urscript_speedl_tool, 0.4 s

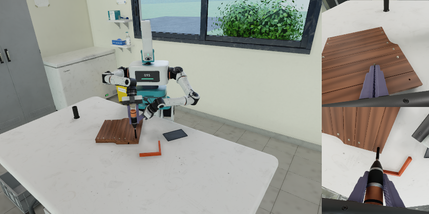R -201 715 1270, 6 84 -55, 99 0 12, 36. L -233 827 1464, -76 64 11, 14 -1 99, 2. Base. Camera 875, -2 44 90, 100 4 0

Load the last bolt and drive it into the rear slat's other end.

speedl(in_tool([-0.041, -0.009, -0.098, 0.00, 0.00, 0.00]), a=5) # right
rq_move(255) # right
speedl(in_tool([0.004, -0.001, -0.003, 0.00, 0.00, 0.00]), a=5) # left
rq_move(255) # left
set_base([0.000, 0.000, 0.000])
